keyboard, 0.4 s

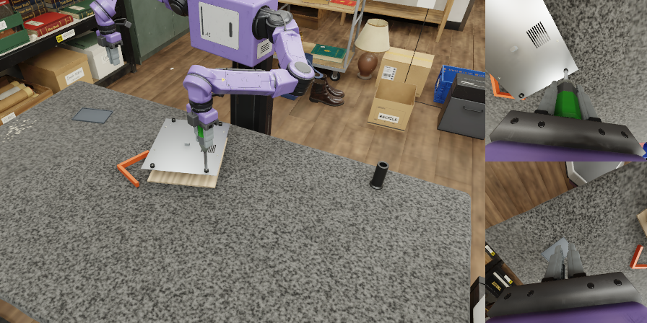R -519 688 1433, 0 100 0, 80 0 -60, 12. L -111 715 938, 1 100 1, 68 0 -73, 33. Base. Camera 919, 1 65 76, 100 -1 0

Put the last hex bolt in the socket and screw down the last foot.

L> d2 r1 w1 x10
